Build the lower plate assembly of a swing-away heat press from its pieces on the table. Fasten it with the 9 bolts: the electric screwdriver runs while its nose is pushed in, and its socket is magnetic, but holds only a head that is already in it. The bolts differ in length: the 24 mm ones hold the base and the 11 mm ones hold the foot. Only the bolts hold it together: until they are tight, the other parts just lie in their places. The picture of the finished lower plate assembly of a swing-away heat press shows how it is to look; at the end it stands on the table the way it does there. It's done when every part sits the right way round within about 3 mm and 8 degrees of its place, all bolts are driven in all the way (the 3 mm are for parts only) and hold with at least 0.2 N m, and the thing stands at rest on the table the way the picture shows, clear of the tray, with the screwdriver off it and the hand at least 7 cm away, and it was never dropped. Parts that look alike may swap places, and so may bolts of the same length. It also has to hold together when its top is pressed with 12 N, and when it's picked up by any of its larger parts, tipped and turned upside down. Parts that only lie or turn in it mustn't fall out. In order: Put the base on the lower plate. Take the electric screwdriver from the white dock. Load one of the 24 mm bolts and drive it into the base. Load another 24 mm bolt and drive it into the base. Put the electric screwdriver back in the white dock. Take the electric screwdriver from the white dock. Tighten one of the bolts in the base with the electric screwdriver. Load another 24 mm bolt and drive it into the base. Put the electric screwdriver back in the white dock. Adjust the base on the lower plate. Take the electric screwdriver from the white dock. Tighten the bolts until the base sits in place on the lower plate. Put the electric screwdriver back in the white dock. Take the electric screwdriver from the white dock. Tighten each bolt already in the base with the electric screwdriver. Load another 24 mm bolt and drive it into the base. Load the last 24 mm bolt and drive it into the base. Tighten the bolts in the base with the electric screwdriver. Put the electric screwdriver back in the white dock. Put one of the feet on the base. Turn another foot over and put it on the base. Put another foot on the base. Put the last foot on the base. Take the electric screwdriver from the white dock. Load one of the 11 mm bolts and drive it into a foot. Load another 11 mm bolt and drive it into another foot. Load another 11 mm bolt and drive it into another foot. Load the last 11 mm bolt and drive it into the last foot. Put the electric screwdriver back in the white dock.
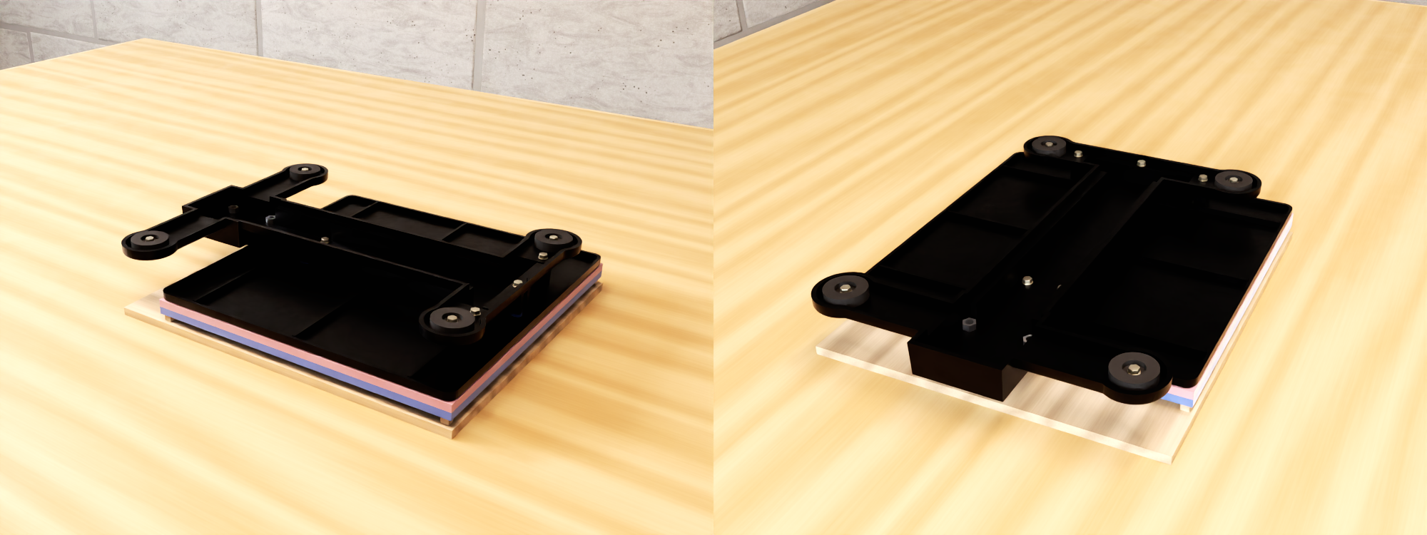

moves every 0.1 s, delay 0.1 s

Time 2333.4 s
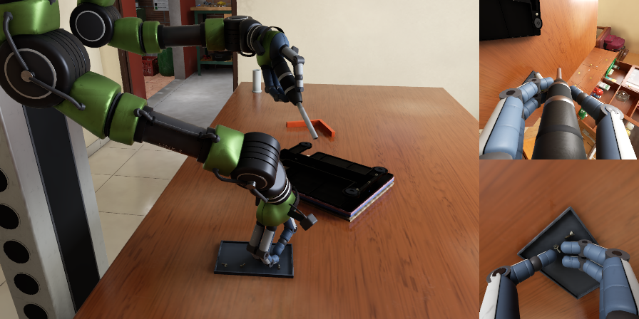C525 R512626407495600494435492425006t500488630i512511630m488511631e427530397 L525558459536567435548427451020t500521645i512483646m488485645e410526505

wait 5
Rt500505500i500495500m500495500
R500501500
Rt500505500i500495500m500495500
R499502500t500501500i500499500m500499500
Rt500502499i500498499m500498499
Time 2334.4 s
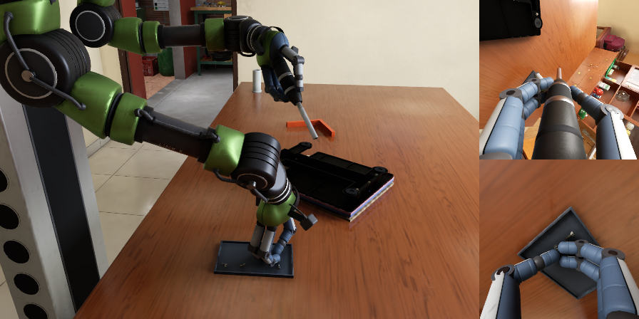C525 R512626407495600494435492425000t500493629i512506630m488506631e427530397 L525558459536567435548427451020t500521645i512483646m488485645e410526505

R498502500t500504497i500497498m500497498
Rt500505497i500496498m500496498
Rt500503499i500497499
Rt500501500i500499500m500499500
